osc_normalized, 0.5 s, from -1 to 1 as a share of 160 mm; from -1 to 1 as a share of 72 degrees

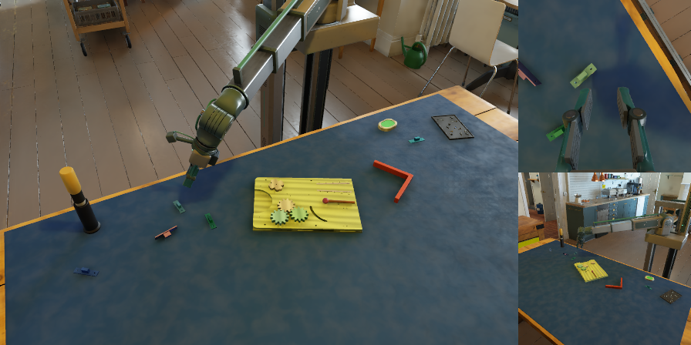R 476 -716 88, -22 -37 -91, -86 51 0, 32. Base. Camera 1318 -903 872, -66 33 -67, 45 89 0

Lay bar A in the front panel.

[0.042, -0.003, -0.020, -0.124, 0.021, 0.404, 0.28, 0.000, 0.000, 0.000]
